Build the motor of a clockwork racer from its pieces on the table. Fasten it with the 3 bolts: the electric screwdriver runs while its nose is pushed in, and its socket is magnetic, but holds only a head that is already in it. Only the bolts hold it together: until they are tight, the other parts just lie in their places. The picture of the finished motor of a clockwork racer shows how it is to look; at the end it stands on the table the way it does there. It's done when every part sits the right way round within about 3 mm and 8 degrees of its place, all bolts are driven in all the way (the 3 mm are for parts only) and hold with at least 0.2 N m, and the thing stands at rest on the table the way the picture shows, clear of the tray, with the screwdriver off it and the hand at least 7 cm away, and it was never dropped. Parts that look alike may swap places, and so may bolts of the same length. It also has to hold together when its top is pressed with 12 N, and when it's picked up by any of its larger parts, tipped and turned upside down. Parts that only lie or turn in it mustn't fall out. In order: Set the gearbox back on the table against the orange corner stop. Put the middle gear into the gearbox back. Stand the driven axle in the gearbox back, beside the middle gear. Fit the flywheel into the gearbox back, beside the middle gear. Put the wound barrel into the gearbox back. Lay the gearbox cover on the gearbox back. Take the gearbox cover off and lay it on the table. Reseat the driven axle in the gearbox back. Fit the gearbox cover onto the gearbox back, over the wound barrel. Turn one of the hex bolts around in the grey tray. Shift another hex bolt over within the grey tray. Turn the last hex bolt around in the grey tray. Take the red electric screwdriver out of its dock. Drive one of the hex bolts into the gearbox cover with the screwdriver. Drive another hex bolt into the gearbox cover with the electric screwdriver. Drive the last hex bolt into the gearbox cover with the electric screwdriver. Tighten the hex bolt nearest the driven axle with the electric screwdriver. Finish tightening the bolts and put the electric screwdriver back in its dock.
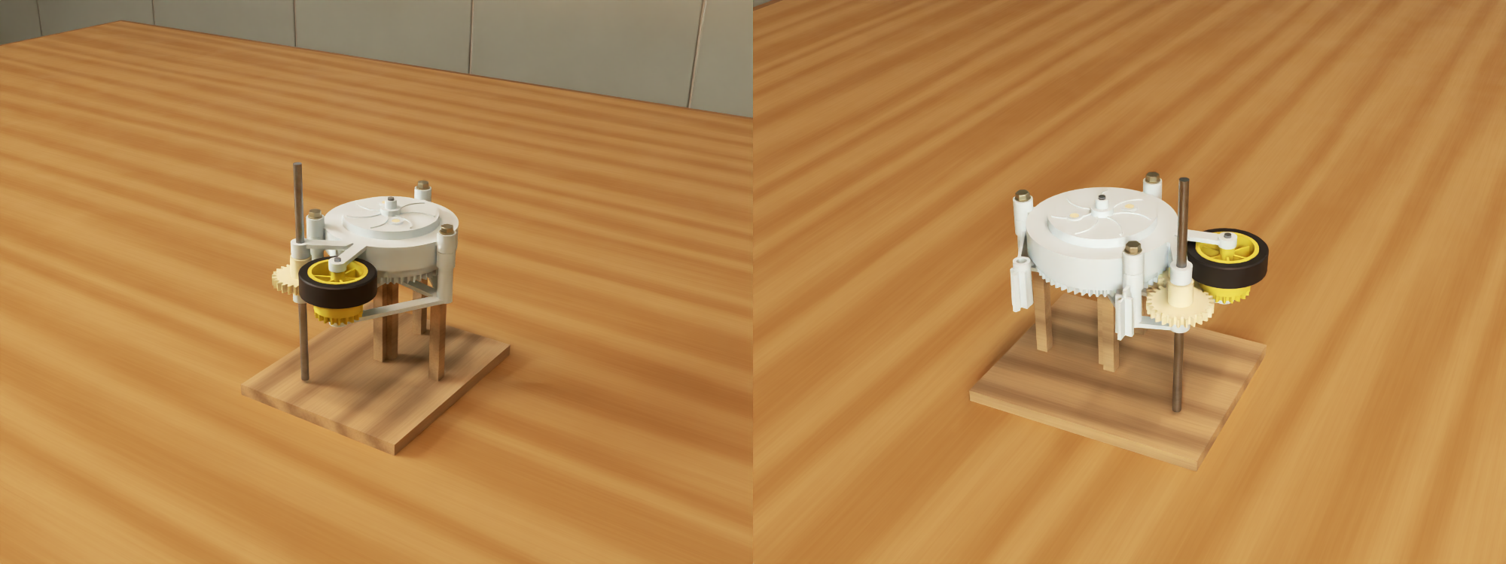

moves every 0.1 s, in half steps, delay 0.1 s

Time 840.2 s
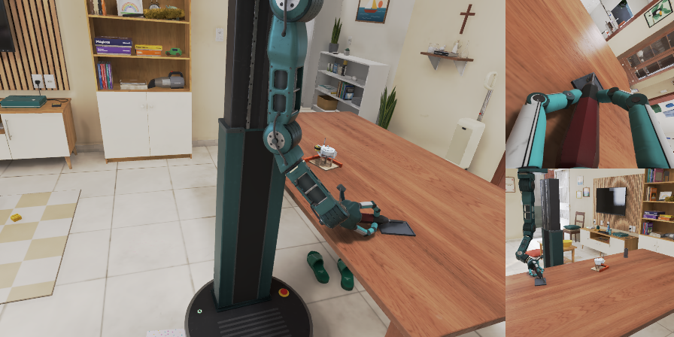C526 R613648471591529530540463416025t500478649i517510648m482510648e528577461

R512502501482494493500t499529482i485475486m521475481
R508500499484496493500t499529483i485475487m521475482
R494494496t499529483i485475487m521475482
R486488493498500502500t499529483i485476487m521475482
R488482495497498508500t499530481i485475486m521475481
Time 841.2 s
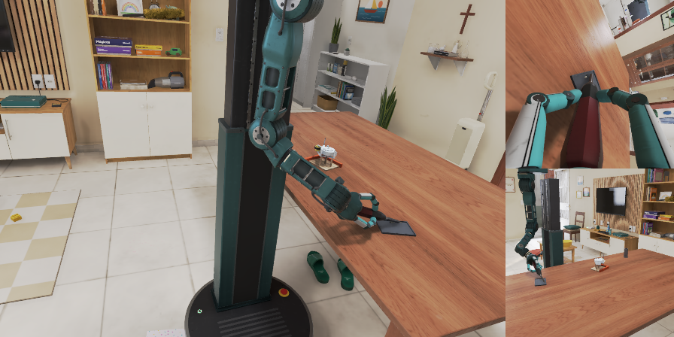C526 R609641469587541528546454424025t500478649i517510649m482510648e517576466

Rt499530482i485475486m521475482
R500496500t499530482i485475486m521475482
Rt499530482i485475486m521475481
Rt499529482i485475486m521475481
Rt499529482i485475486m521475481
Rt499530482i485475486m521475482
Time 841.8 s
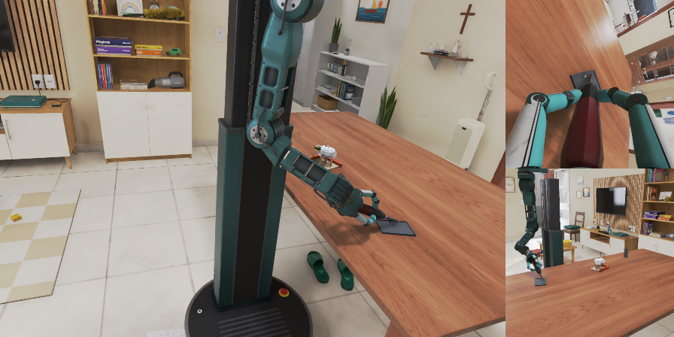C526 R609639469585544528548455424025t500478649i517510649m482510648e516576467

Rt499530482i485475486m521475482
Rt499530482i485475486m521475482
Rt499529482i485475486m521475481
Rt499529482i485475486m522475481
Rt499530482i485475486m521475482
Rt499530482i485475486m521475482
Rt499530482i485475486m521475482
Rt499529482i485475486m521475481
Rt499530482i485475486m522475481
Rt499530482i485475486m521475482
Rt499530482i485475486m521475482
Rt499529482i485475486m521475481
Rt499530482i485475486m521475481
Rt499530482i485475486m521475482
Rt499530482i485475486m521475482
Rt499530482i485475486m521475481
Rt499530482i485475486m521475481
Rt499530482i485475486m521475481
Rt499530482i485475486m521475482
Rt499530482i485475486m521475482
Rt499530482i485475486m521475482
Rt499530482i485475486m521475481
Rt499530482i485475486m521475481
Rt499530482i485475486m521475482
Rt499530482i485475486m521475482
Rt499530482i485475486m521475482
Rt499530482i485475486m521475482
Rt499530482i485475486m521475482
Rt499530482i485475486m521475482
Rt499530482i485475486m521475482
Rt499530482i485475486m521475482
Rt499530482i485475486m521475482
Rt499530482i485475486m521475482
Rt499530482i485475486m521475482
Rt499530482i485475486m521475482
Rt499530482i485475486m521475482
Rt499530482i485475486m521475482
Rt499530482i485475486m521475482
Rt499530482i485475486m521475482
Rt499530482i485475486m521475482
Rt499530481i485475486m521475481
Rt499530481i485475486m521475481
Rt499530482i485475486m521475482
Rt499530482i485475486m521475482
Rt499530482i485475486m521475482
Rt499530481i485475486m521475481
Rt499530481i485475486m521475481
Rt499530482i485475486m521475482
Rt499530482i485475486m521475482
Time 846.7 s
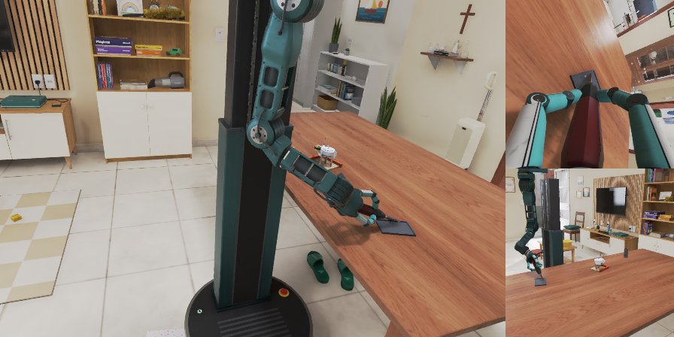C526 R609639469585544528548455424025t500478649i517510649m482510648e516576467

Rt499530482i485475486m521475482
Rt499530481i485475486m521475481
Rt499530481i485475486m521475481
Rt499530482i485475486m521475482
Rt499530482i485475486m521475482
Rt499530482i485475486m521475482
Rt499530481i485475486m521475481
Rt499530481i485475486m521475481
Rt499530481i485475486m521475481
Rt499530482i485475486m521475482
Rt499530482i485475486m521475482
Rt499530482i485475486m521475482
Rt499530481i485475486m521475481
Rt499530481i485475486m521475481
Rt499530481i485475486m521475481
Rt499530482i485475486m521475482
Rt499530482i485475486m521475482
R498486500t499530481i485475486m521475481
R498474500t499530481i485475486m521475481
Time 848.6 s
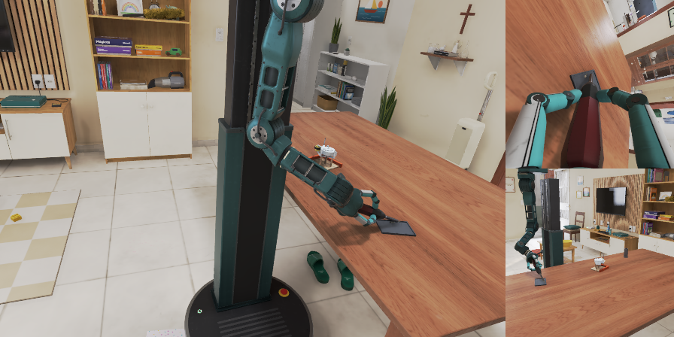C526 R609639469585544528548455424025t500478649i517510649m482510648e516576467

R500468500t499530481i485475486m521475481
R500470500t499530482i485475486m521475482
R500480500t499530482i485475486m521475482
Rt499530481i485475486m521475481
Rt499530481i485475486m521475481
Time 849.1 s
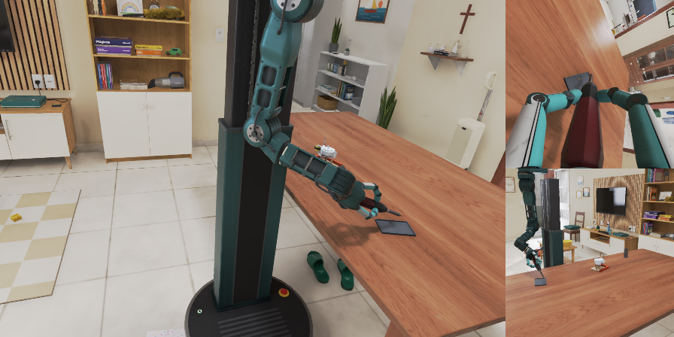C526 R609632469585544528548455424025t500478649i517510649m482510648e513576468

R500498500t499530481i485475486m521475481
Rt499530482i485475486m521475482
Rt499530482i485475486m521475482 B499500500
Rt499530481i485475486m521475481 B494500500
Rt499530481i485475486m521475481 B486500500
Rt499530481i485475486m521475481 B475500500
Rt499530481i485475486m521475481 B466500500
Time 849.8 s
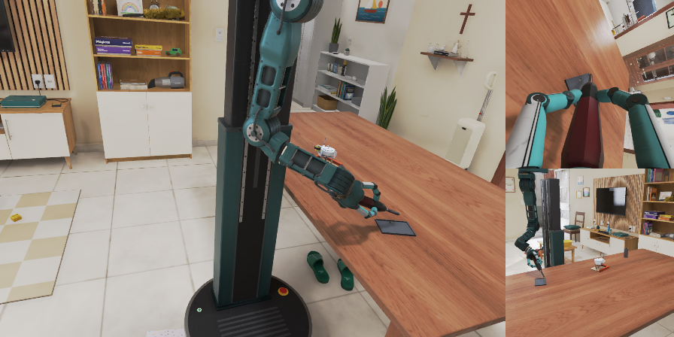C526 R608633470585544528548456424025t500478649i517510649m482510648e512576471

Rt499530481i485475486m521475481 B457500500
Rt499530482i485475486m521475482 B450500500
Rt499530482i485475486m521475482 B444500500
Rt499530481i485475486m521475481 B439500500
Rt499530481i485475486m521475481 B435500500
